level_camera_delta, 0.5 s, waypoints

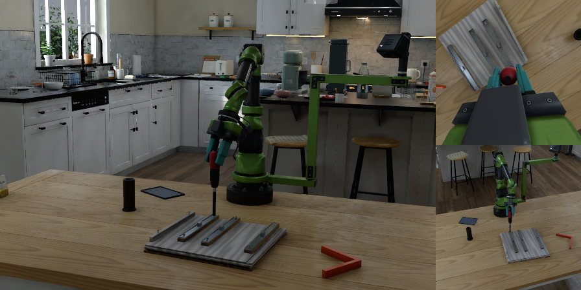R -4 356 1705, -30 90 -31, -73 0 69, 34. Camera 1327, 0 18 98, 100 -2 0

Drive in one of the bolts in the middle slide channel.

R500490500500500500466
